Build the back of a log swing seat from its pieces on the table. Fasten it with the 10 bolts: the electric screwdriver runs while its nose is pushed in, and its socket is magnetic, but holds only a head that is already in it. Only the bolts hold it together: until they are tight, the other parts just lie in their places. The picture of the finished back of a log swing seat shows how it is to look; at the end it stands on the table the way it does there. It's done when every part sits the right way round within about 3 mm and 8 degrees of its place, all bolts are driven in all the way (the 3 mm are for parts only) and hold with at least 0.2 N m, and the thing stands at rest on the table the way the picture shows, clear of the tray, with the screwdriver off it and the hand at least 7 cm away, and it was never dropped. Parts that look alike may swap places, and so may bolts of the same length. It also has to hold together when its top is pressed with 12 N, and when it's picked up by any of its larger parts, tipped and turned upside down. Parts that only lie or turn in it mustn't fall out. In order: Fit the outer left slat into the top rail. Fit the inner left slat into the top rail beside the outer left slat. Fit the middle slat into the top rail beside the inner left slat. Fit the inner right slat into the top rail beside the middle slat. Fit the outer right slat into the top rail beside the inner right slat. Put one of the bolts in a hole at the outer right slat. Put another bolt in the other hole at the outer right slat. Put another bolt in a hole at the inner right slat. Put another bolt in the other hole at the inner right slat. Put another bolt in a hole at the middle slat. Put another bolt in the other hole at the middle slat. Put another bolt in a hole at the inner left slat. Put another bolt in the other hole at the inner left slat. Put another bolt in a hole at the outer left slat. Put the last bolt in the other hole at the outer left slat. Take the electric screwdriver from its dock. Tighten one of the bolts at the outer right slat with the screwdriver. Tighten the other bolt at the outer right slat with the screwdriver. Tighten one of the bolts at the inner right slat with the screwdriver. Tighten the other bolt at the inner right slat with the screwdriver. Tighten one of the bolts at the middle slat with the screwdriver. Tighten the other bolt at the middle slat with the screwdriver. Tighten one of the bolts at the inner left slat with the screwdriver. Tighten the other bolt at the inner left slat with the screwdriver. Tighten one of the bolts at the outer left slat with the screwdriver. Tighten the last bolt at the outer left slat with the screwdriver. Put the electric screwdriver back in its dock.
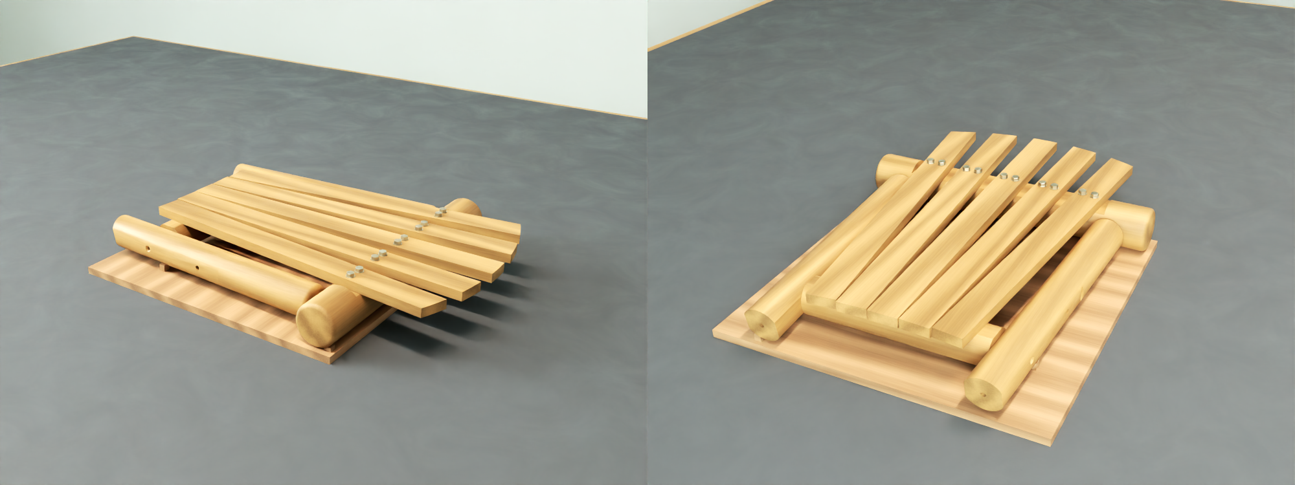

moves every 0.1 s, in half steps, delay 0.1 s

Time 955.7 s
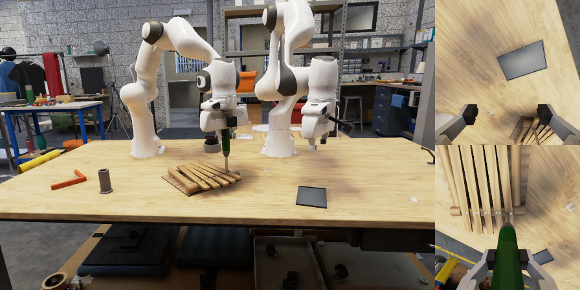C516 R506569504500600499583500556029e442465589 L585572478500600501435500424080e579452572

R500510500
hold
hold
R500510500
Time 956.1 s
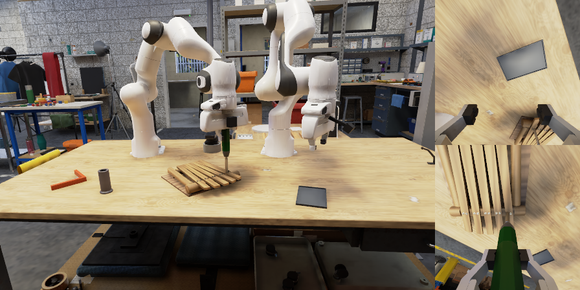C516 R506569504500600500583500556029e442465589 L585572478500600501435500424080e579452572

hold
R500510500
hold
hold
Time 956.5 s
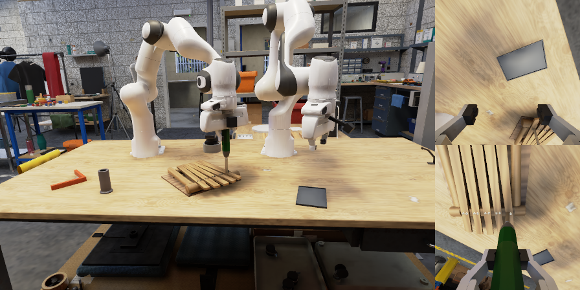C516 R506569504500600500583500556029e442465589 L585572478500600501435500424080e579452572

hold
R499510502
hold
hold
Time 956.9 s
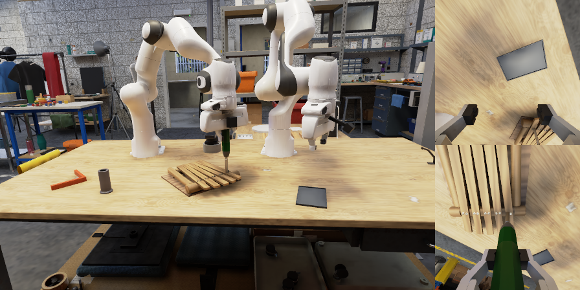C516 R506570504500600499583500556029e442465589 L585572478500600501435500424080e579452572

R500510500
hold
hold
hold
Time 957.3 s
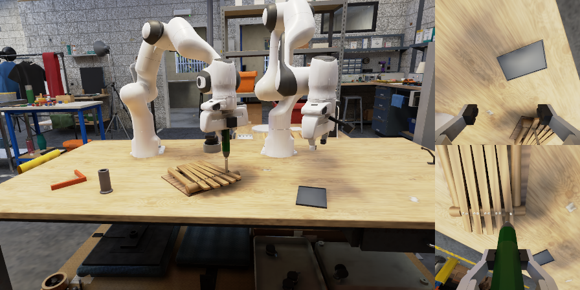C516 R506570504500600500583500556029e442465589 L585572478500600501435500424080e579452572

hold
hold
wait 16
R500508500
R499502502
